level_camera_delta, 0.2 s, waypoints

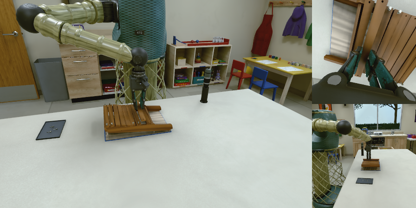R -79 422 841, -2 100 0, -97 -2 -25, 20. Base. Camera 517, 1 45 89, 100 -2 0

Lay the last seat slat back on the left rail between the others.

R500502500500500500494 B500500500
